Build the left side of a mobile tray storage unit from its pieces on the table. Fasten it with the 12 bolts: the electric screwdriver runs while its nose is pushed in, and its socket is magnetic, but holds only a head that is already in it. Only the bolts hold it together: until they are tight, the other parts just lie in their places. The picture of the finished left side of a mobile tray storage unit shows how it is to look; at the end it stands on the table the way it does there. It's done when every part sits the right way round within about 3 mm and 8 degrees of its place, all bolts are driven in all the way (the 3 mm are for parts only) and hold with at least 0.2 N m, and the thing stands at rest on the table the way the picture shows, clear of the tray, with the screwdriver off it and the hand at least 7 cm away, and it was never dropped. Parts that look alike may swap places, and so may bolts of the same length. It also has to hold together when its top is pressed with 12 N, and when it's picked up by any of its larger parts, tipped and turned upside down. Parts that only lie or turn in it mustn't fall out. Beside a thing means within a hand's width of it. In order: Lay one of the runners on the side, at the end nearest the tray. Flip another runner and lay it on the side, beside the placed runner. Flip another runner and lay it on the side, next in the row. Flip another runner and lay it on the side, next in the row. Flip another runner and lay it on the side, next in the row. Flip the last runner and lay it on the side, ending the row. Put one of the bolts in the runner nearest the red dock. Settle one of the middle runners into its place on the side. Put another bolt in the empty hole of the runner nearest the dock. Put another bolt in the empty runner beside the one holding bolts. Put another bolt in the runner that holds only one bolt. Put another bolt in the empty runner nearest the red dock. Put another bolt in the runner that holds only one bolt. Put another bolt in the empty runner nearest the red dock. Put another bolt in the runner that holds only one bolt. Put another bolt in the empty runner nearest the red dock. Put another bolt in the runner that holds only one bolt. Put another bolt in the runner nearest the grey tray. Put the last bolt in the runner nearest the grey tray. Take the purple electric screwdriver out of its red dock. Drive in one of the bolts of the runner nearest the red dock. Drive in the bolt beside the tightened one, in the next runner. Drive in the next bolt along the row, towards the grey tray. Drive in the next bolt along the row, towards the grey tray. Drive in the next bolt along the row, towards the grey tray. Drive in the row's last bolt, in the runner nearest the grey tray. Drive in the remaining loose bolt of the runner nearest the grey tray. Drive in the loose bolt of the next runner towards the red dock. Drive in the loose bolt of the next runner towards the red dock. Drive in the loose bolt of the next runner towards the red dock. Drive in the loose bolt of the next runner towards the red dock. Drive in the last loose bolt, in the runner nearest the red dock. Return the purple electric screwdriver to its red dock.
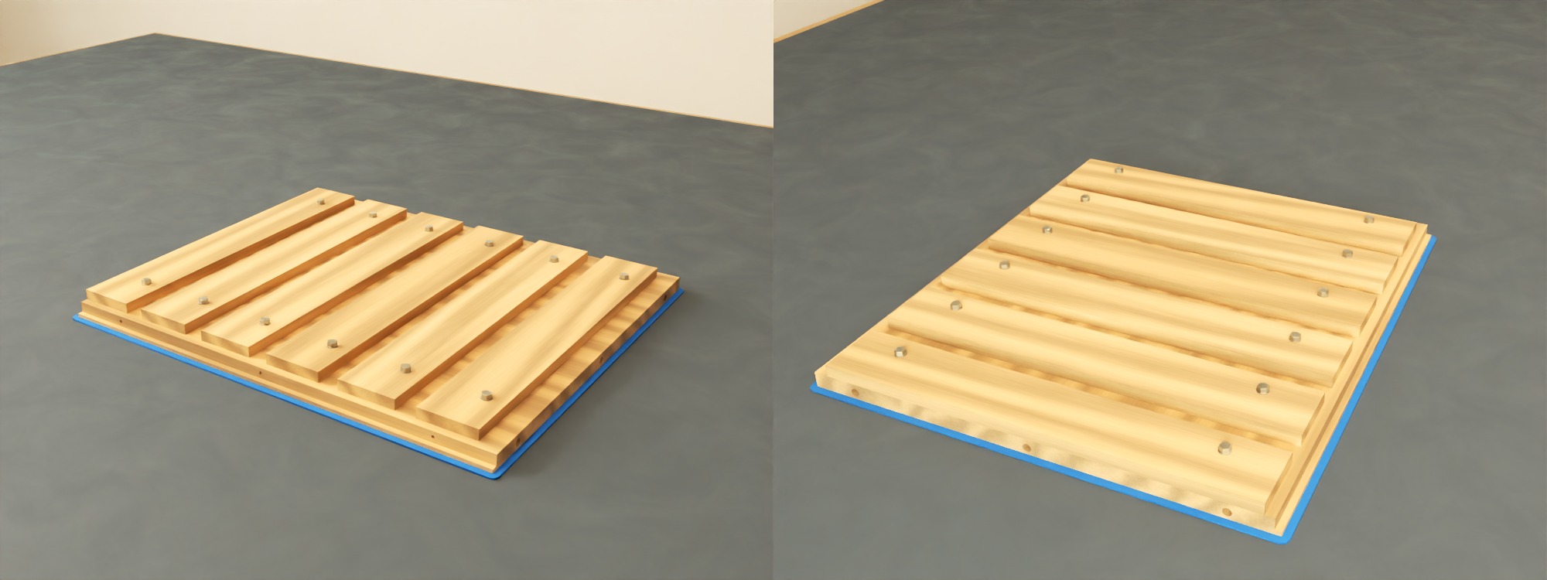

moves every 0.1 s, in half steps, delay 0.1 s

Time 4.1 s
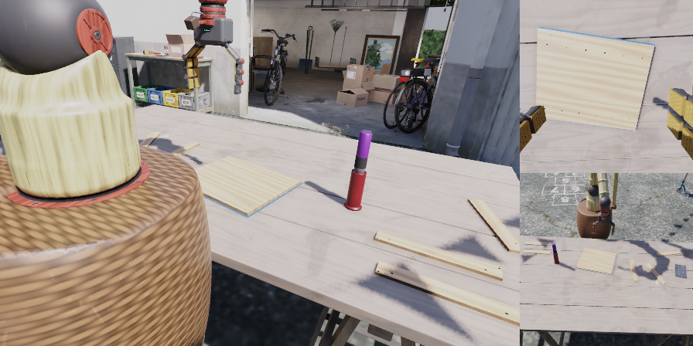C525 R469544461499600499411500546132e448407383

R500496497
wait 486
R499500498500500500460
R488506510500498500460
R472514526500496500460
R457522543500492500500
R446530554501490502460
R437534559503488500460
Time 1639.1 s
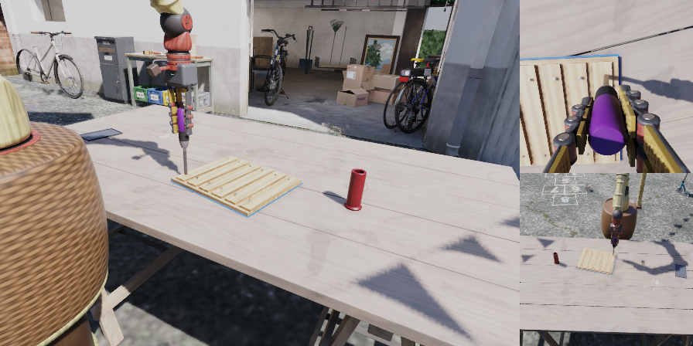C525 R445571468499600499421500561030e408420415

R497504497
hold
hold
R499504496
hold
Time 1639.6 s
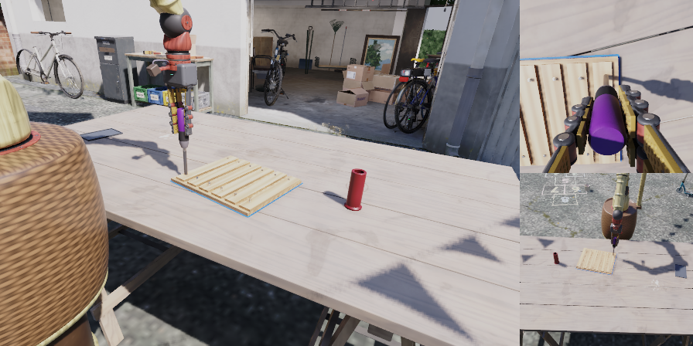C525 R444572468500600499421500561030e408420416

hold
R499504498
R499506498
R499504498
hold
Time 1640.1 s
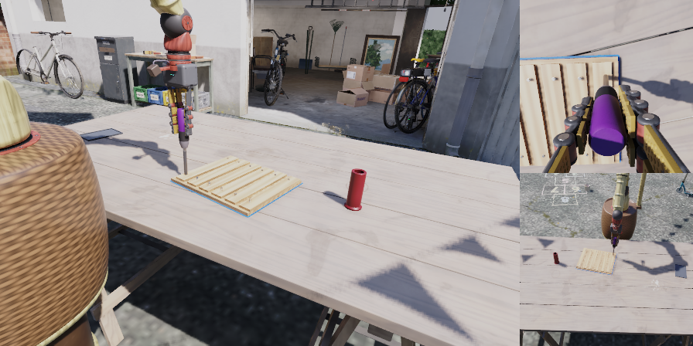C525 R444572468499600499421500561030e409420416

hold
R499504496
hold
hold
hold
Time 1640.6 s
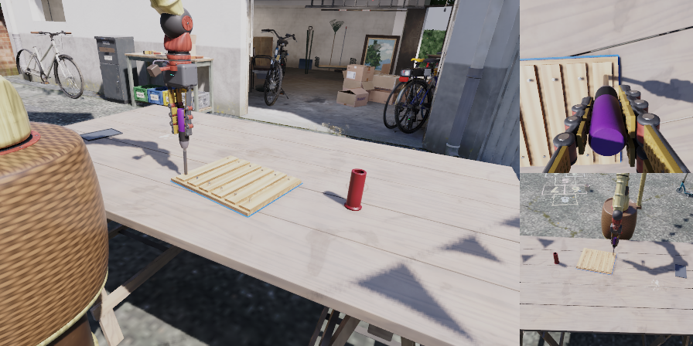C525 R444572468499600499421500561030e409420416

hold
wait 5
R499496496
R500480497
R505468493
R516462485
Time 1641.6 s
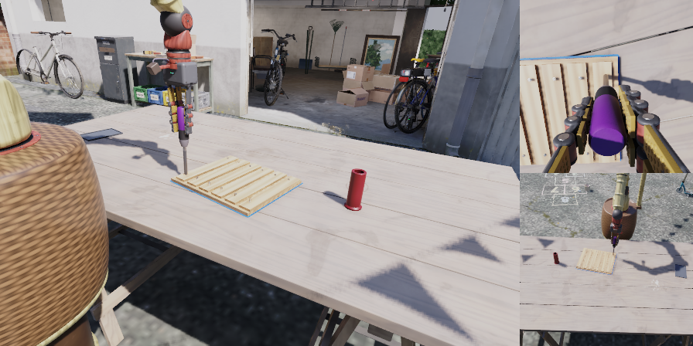C525 R445570468499600499421500561030e408419415

R528470472
R545484460
R545498463
R533506473
R514508486
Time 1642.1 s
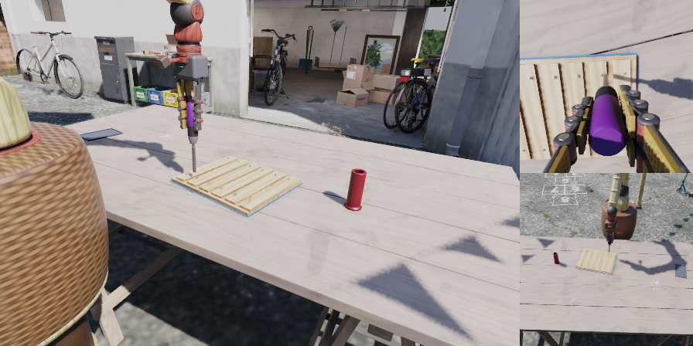C525 R454566461499600500421499561030e410417409

hold
R497496497
hold
hold
hold
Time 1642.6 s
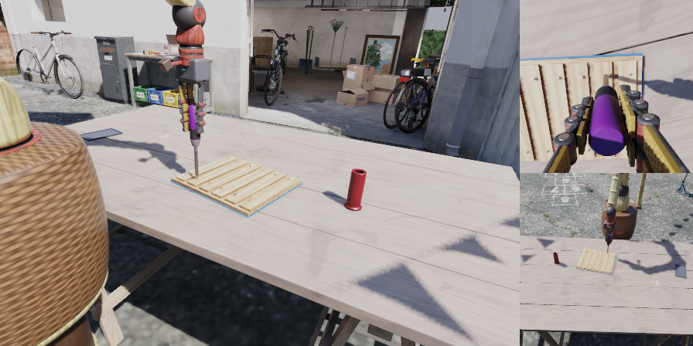C525 R455567460499600499421500561030e411417409

hold
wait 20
R500502500
R500508503
R498514501
R500516500
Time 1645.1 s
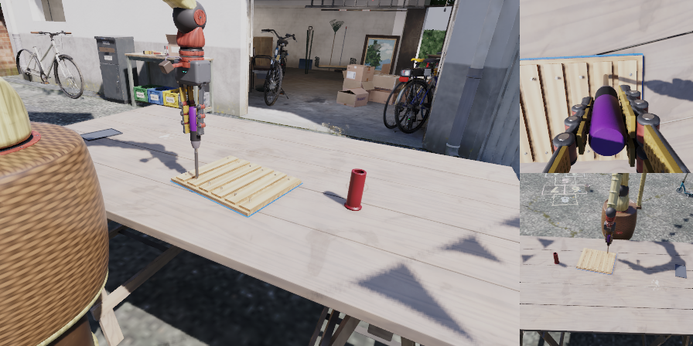C525 R455569460499600499421500561030e412418410

R497516497
R497514497
R499506496
R500502497
hold
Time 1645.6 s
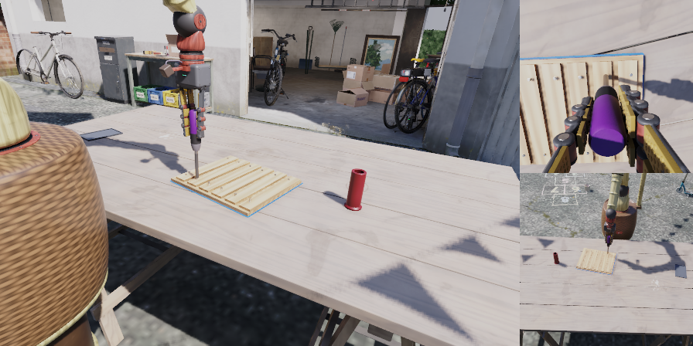C525 R455571460499600499421500561030e413419412

R497504497
hold
hold
hold
hold
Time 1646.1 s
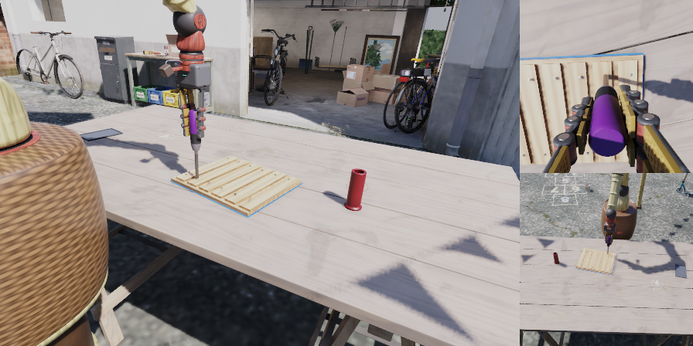C525 R455571460499600499421500561030e413419412

hold
R499504496
hold
hold
hold
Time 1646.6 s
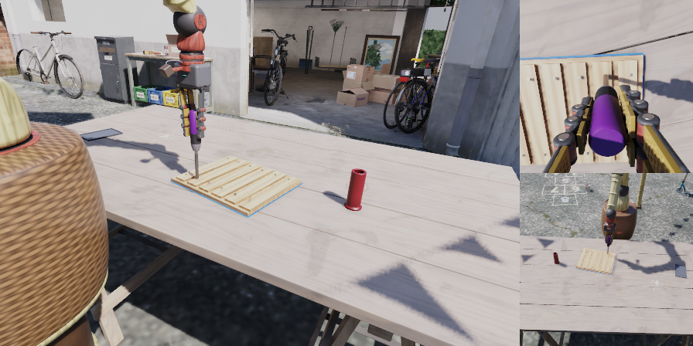C525 R455571460499600499421500561030e413419412

hold
hold
R499504496
hold
hold
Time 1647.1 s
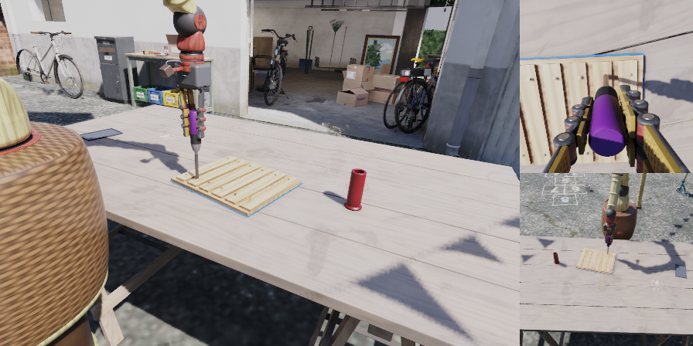C525 R455571460499600499421500561030e413419412

R499504498
hold
hold
R499504496
hold
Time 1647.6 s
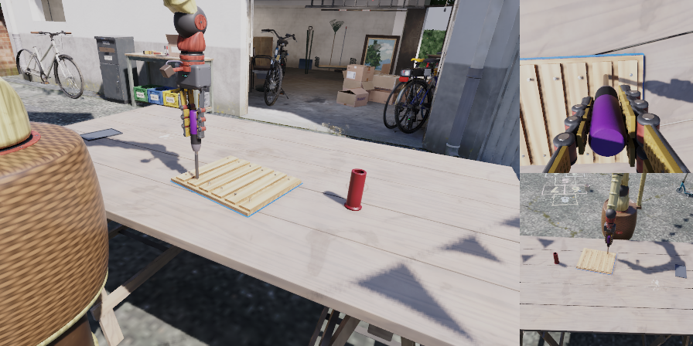C525 R455571460499600499421500561030e413420412

hold
hold
hold
hold
R497504497
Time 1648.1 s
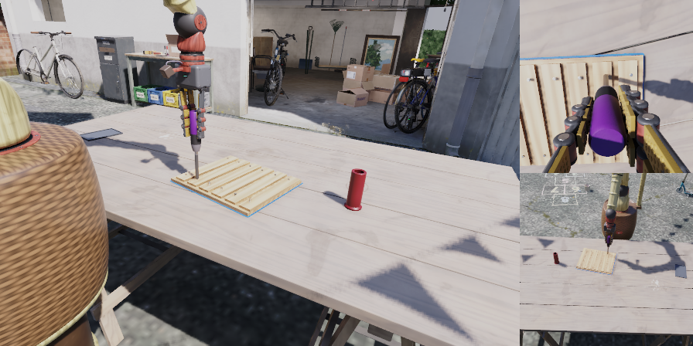C525 R455571460499600499421500561030e413420412

hold
hold
hold
hold
hold
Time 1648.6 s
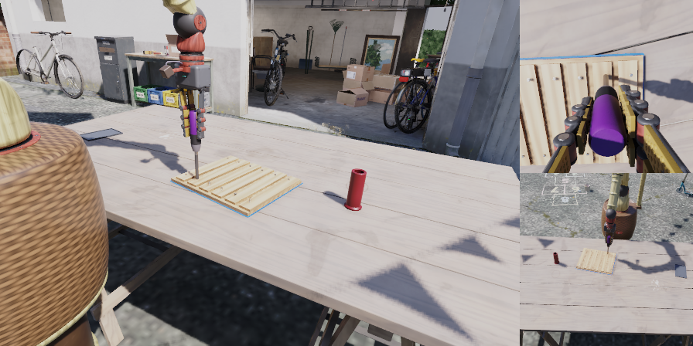C525 R455571460499600499421500561030e413420412

R499504496
hold
hold
hold
hold
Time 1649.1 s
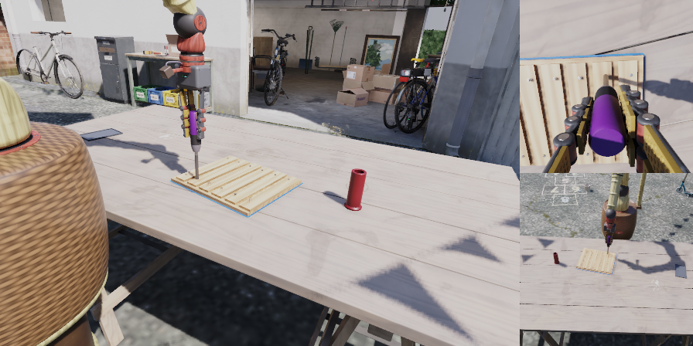C525 R455571460499600499421500561030e413420412

R499504498
hold
hold
R499504496
hold
